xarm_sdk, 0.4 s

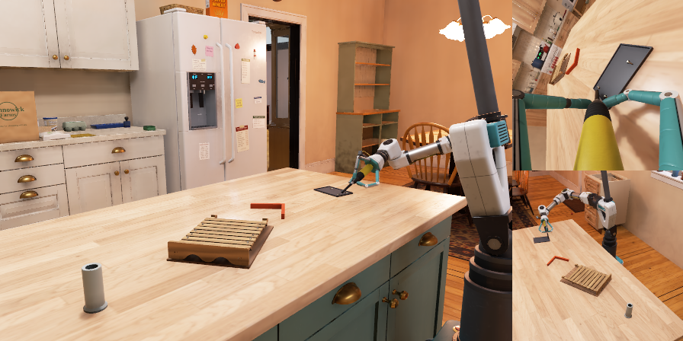R 604 -212 40, 21 86 -46, -10 -45 -89, 20, tips 0 -17 166, 15 7 166, -13 7 166. Base. Camera -199 1302 446, 65 -73 -20, -75 -66 -1
arm.set_servo_cartesian([603.6, -211.9, 40.0, -117.4, -0.5, -13.5])
arm.set_gripper_position(95)
arm.move_thumb(0.0, -16.9, 165.7)
arm.move_index(15.2, 7.4, 165.9)
arm.move_middle(-13.0, 7.1, 165.7)
base.move(0.0, 0.0, 0.0)

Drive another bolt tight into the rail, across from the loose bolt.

arm.set_servo_cartesian([606.5, -212.1, 40.5, -119.9, -10.2, -8.1])
arm.set_gripper_position(25)
arm.move_thumb(0.0, 5.7, 150.0)
arm.move_index(-11.8, -11.5, 141.9)
arm.move_middle(5.9, -4.7, 150.8)
